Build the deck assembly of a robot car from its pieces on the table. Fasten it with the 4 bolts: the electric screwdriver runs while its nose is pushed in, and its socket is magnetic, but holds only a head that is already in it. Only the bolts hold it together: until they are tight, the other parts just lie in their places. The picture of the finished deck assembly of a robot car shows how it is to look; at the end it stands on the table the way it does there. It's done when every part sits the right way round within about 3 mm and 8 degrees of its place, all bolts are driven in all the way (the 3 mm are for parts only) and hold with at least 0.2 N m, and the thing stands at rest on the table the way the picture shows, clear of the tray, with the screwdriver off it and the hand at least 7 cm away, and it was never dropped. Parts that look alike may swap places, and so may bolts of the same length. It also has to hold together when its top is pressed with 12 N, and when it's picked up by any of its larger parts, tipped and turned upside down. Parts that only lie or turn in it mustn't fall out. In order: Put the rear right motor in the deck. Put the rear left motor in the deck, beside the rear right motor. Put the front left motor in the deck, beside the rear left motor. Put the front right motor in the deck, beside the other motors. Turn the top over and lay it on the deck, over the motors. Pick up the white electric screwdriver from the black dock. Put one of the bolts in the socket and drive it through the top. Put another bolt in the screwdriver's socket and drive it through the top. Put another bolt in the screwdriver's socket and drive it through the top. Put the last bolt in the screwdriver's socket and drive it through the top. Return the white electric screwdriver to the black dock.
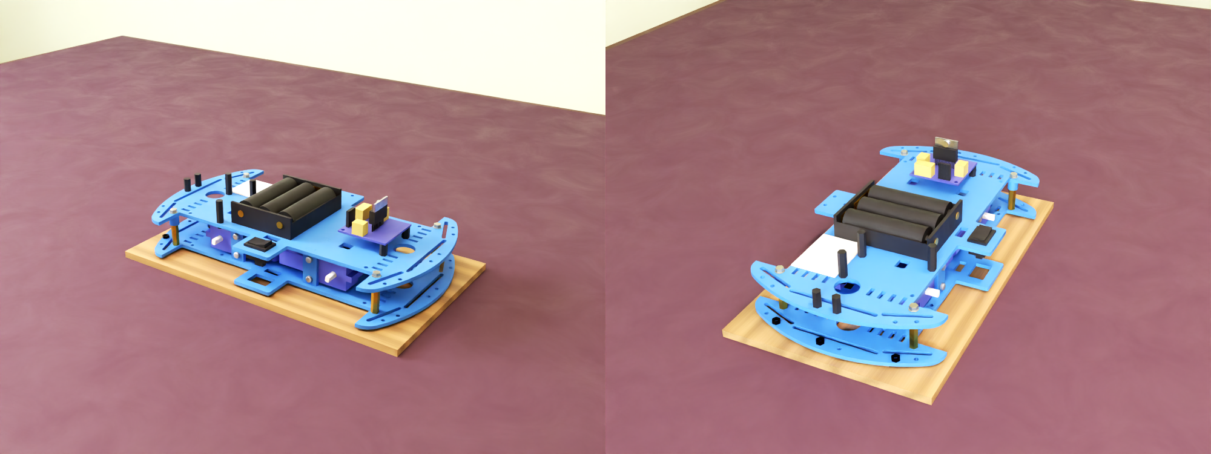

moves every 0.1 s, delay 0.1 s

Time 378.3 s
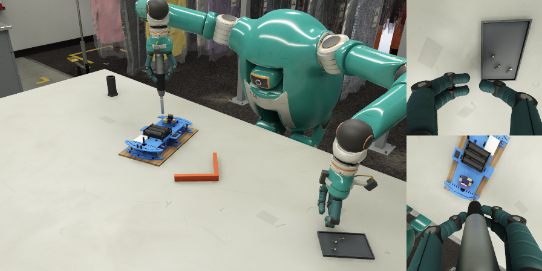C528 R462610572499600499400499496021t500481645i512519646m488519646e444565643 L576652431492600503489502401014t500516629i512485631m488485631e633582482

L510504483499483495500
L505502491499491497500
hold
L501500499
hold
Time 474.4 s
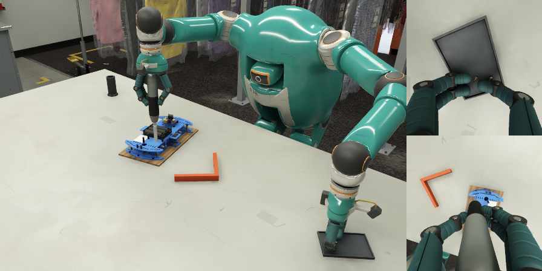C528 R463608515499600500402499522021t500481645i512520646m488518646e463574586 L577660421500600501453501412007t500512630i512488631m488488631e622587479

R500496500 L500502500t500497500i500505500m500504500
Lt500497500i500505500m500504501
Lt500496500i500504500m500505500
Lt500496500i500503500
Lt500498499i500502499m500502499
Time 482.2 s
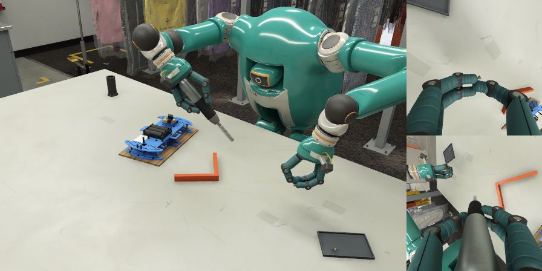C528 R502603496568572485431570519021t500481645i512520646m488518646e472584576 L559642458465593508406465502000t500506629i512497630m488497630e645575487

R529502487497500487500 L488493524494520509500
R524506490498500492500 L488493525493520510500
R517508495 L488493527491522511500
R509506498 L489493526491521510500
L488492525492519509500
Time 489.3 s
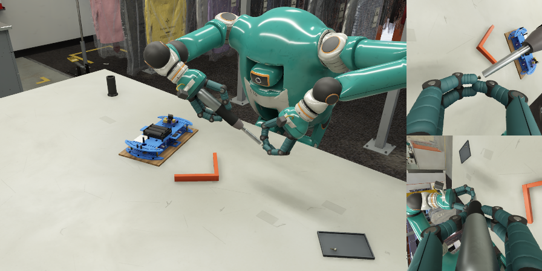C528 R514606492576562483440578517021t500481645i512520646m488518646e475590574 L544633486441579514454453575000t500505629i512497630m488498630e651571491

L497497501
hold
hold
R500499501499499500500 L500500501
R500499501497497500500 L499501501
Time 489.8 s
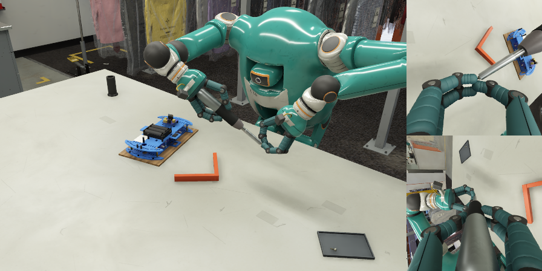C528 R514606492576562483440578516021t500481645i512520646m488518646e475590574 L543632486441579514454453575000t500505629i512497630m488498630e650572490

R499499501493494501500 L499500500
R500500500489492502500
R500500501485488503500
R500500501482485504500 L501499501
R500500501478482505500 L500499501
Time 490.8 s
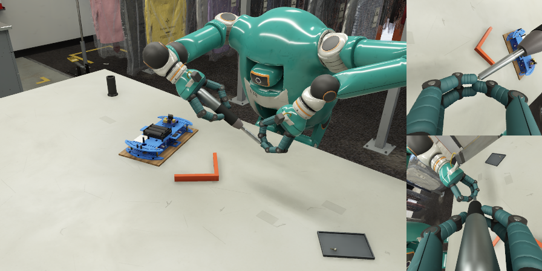C528 R513607493577561482446548431021t500481645i512520646m488518646e475592574 L543632486441579513454453575000t500505629i512497630m488498630e650571490

R499500500471477507500 L500500500
R499499501473478507500 Lt500496498
R500499501478482505500
R500500500484487504500
R500500500490492502500 Lt500497498m500502499
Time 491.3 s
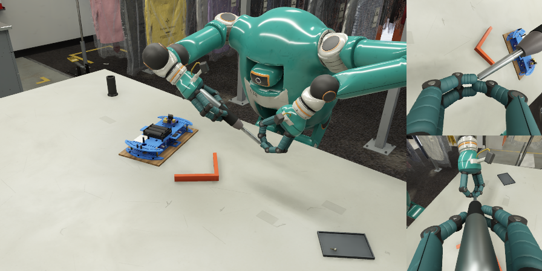C528 R513608493577562482476502403021t500481645i512520646m488518646e476593574 L543632486441579514454453575000t500505629i512496630m488498630e650571490

R500499500496496501500
hold
hold
hold
hold
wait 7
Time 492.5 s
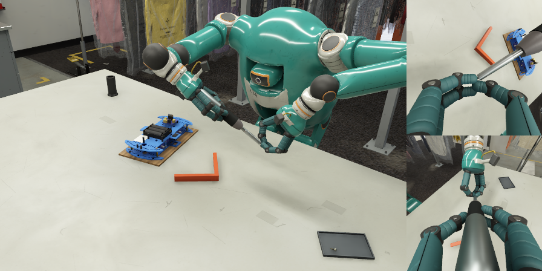C528 R513608493577562483481496402021t500481645i512520646m488518646e476593574 L543632486441579514454453575000t500505629i512497630m488497630e650571490

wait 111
Rm500479491
hold
hold
hold
hold
hold
hold
hold
hold
hold
hold
hold
hold
hold
L500501500
Lt500500499i500500499m500499499
Lt500506500i500493500m500492500
R500498501 Lt500511501i500489501m500489501
R499497501 L501500500t500511501i500489501m500490501
R494494502 L506504499t500509501i500494500
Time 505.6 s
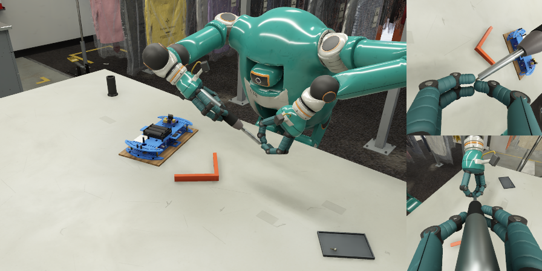C528 R513607493577562483481496402021t500481645i512520646m488518646e476593574 L543632486441579514454453575001t500510629i512491630m488491630e650571490

R489490506 L512509496501498500500i500497500m500497500
R484490516501500504500 L515512485505491496500t500501500i500499500
R482492526503500509500 L516513475509484491500t500498500
R483496533504501512500 L514512468512480489500t500498500
R486498534504501512500e475499524 L513510467513477488500
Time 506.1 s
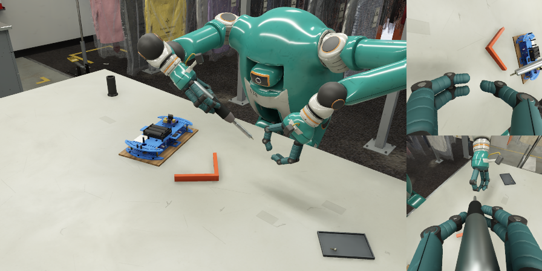C528 R507604499572567484481497402021t500481645i512520646m488518646e471592578 L549637480444582512442451565015t500518629i512485631m488485631e652570491

R489499533504501512500 L511508470511478489500
R491498531504500512500 L510506474508481491500
R493498529503500511500 L510506474508481491500
R492499527503501510500 L511506472508480490500
R491500528503501510500e485488521 L511507472507479490500
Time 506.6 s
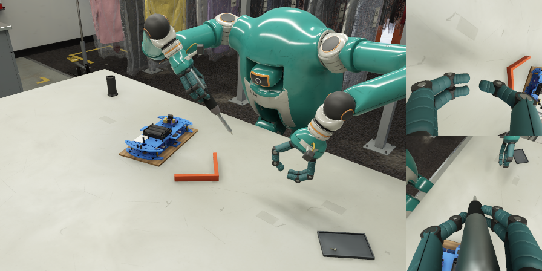C528 R500604517555583487480498402021t500481645i512520646m488518646e460591589 L555641464456589510415455527014t500516629i512485631m488485631e648574488

R490500531504500511500e483482524 L511507473506479490500
R489498532504501511500e484477525 L509506475506479491500
R489499531504501511500e487479524 L509507476506480492500
R490497529503501511500e489478522 L510505474504479492500
R491500528503501511500e490481522 L511508474504477491500
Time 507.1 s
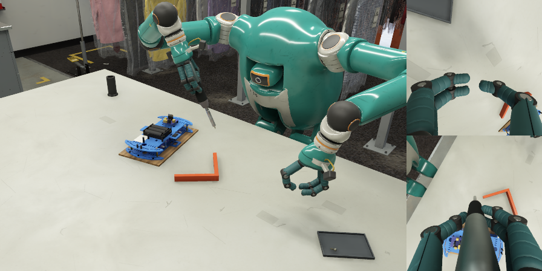C528 R494604533536593491478500402021t500481645i512520646m488518646e451582602 L561645450468595507406470486014t500516629i512485631m488485631e642578485

R491499529503501511500 L510507476504478491500
R491497530503500511500e494480522 L508504476503480492500
R490500532504501511500e494478524 L508507475503479492500
R489499533504501512500 L509507471502477492500e480506494
R489504532504501512500e496483523 L510509473502477491500
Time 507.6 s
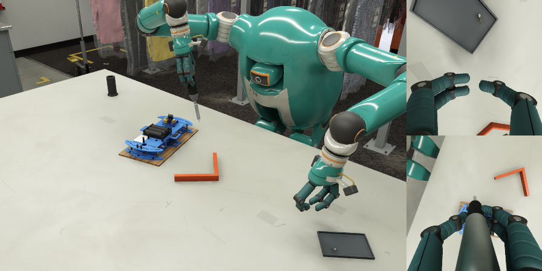C528 R489604549516599496476500403021t500481645i512520646m488518646e447571614 L566648436481598504416486447014t500516629i512485631m488485631e634582482

R491503527502501511500e498482522 L508502472500478493500
R495512517502501506500 L510509472500476491500
R499513505501500502500 L510508470499474491500
R500508499 L508506474499478493500
L506505483499486495500
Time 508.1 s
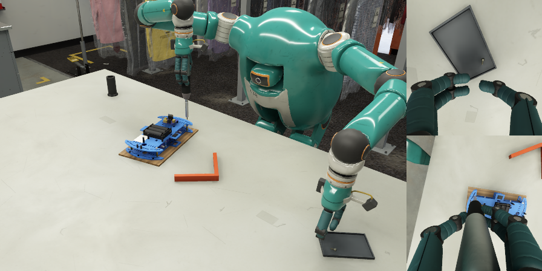C528 R484609561501600500475500403021t500481645i512520646m488518646e446567622 L572653420496600501447499415014t500516629i512485631m488485631e620586479

L504502492499493497500
hold
hold
hold
hold
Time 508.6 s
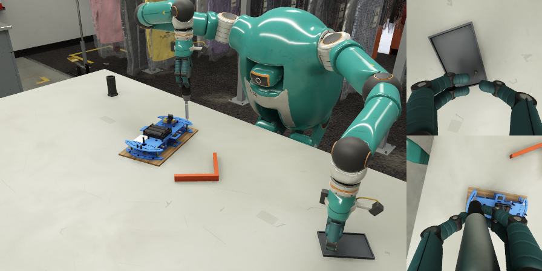C528 R485610560501600500475500403021t500481645i512520646m488518646e445568622 L574654416500600501459501409014t500516629i512485631m488485631e614587478

hold
hold
hold
hold
Ri500477491
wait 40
R500500500
R499500501
R499501501
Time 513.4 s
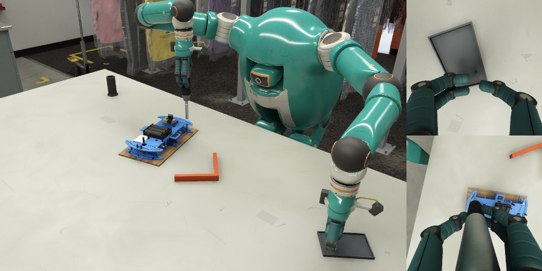C528 R485610560501600500475500403021t500481645i512520646m488518646e445568622 L574654416500600500459501409014t500516629i512485631m488485631e614587478

R500502500
hold
R500501500
R500501500
R500501500
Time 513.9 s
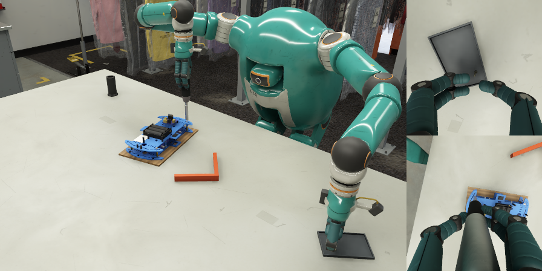C528 R484611560501600500475500403021t500481645i512520646m488518646e445568622 L574654416500600500459501409014t500516629i512485631m488485631e614587478

R501501500
R501501500
hold
R500500500
hold
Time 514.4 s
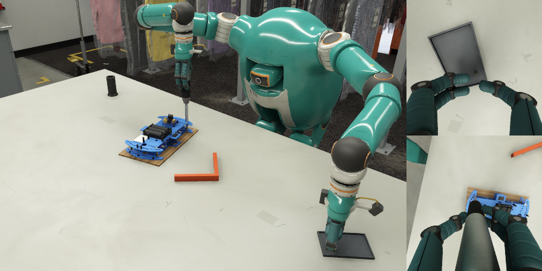C528 R484612560501600500475500403021t500481645i512520646m488518646e445569622 L574654416500600500459501409014t500516629i512485631m488485631e614587478

hold
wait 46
R500501500
R500504500
R500506500
R500506500
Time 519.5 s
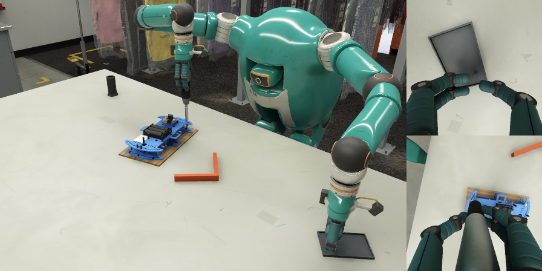C528 R484613560501600500475500403021t500481645i512520646m488518646e445569622 L574654416500600500459501409014t500516629i512485631m488485631e614587478

R500507500m500480492
hold
hold
hold
R500505500
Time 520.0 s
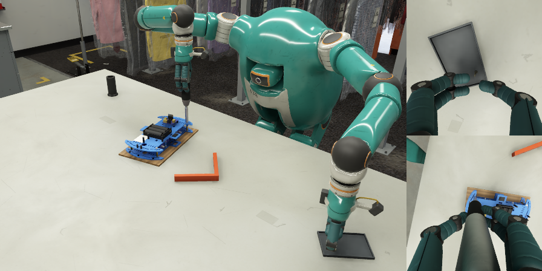C528 R484614560501600500475500403020t500481645i512520646m488518646e445570622 L574654416500600500459500409014t500516629i512485631m488485631e614587478

hold
hold
hold
hold
hold
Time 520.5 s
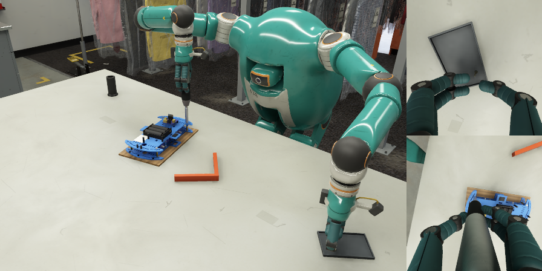C528 R484615560501600500475500403020t500481645i512520646m488518646e445570622 L574654416500600500459501409014t500516629i512485631m488485631e614587478

hold
hold
Re498520495
R500505501
R500507500
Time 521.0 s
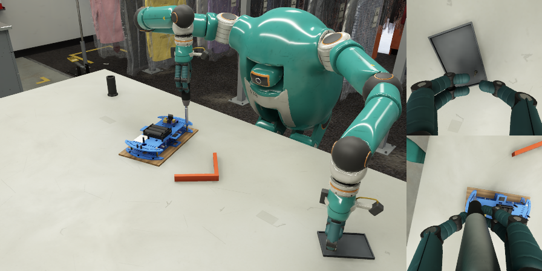C528 R484615560500600500475500403020t500481645i512520646m488518646e445573622 L574654416500600500459500409014t500516629i512485631m488485631e614588478

R500509500
R500511500
R500512500
R500513500
R500514501
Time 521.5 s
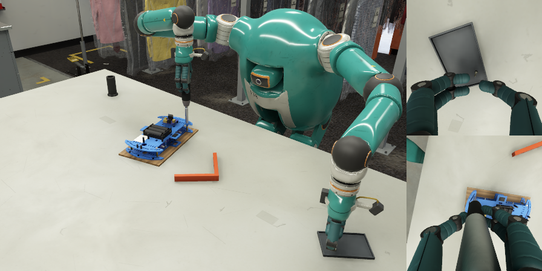C528 R484615560500600499475500403020t500481645i512520646m488518646e445575621 L574654416500600500459500409014t500516629i512485631m488485631e614588478

hold
R499514500
R499514500
hold
R500515501
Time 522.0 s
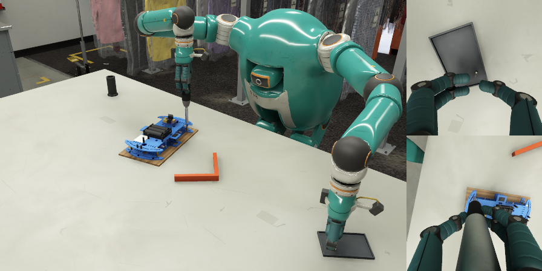C528 R484616560500600499475499403020t500481644i512520646m488518645e444575621 L574654416500600500459500409014t500516629i512485631m488485631e614588478

hold
hold
hold
hold
hold
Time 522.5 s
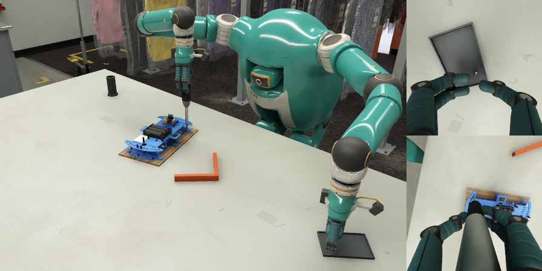C528 R485616560500600499475499403020t500481644i512520646m488518645e444575621 L574654416500600500459500409014t500516629i512485631m488485631e614588478

hold
hold
R499515500
hold
hold
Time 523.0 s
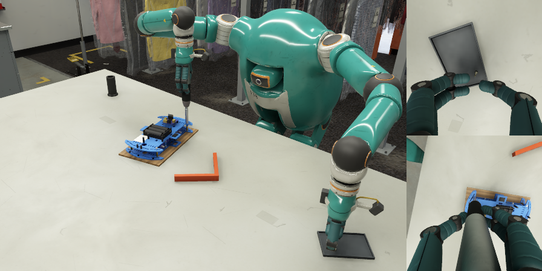C528 R484616560500600499475499403020t500481644i512520646m488518645e444575621 L574654416500600500459500409014t500516629i512485631m488485631e614588478

hold
hold
hold
Re499532494
hold
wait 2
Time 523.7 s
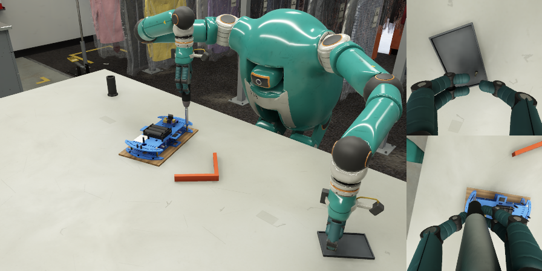C528 R484616560500600499475499403020t500481644i512520646m488518645e444582619 L574654416500600500459500409014t500516629i512485631m488485631e614588478

hold
hold
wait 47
R500512501 L499503499
R500506501e500498502 L499508499500502500500
R500501500 L499512500
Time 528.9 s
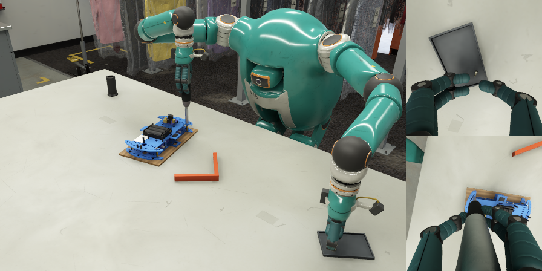C528 R485616560500600499475499403020t500481644i512520646m488518645e444582619 L574654416500600500459500409014t500516629i512485631m488485631e614588478

R500498500e500491503 L500512500500502500500
R500496501e500488503 L501510500
R500494501 L500508500
R500490500e501487502 L500506501
R500483500e502478504
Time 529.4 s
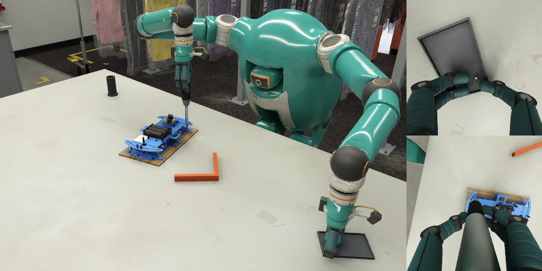C528 R484614560501600500475500403021t500481644i512520647m488518646e445577620 L574660416500600500456501410013t500516629i512485631m488485631e614591478

R500483500e503476505 L501503501t500496500i500505500m500505500
R500485501e503479504 Le501504499
R500487500 Lt500496501i500505500m500505500
Re501494501 L501505501t500497500i500505500m500505500
Lt500498501i500505500m500505500
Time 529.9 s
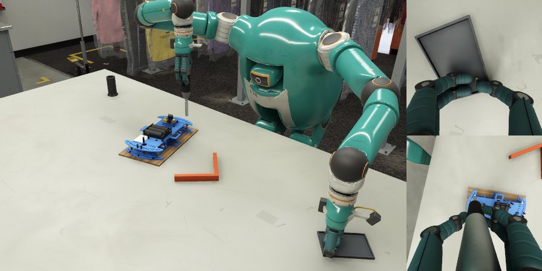C528 R484607561501600501475501403021t500481645i512520647m488518646e446567622 L574660416500600500456500410004t500511628i512490630m488490630e614591479

Lt500497501i500505500m500505500
L501502501t500497501
R500499500 Lt500496501
Lt500499499i500502499m500502499
Lt500497497i500504498m500504498
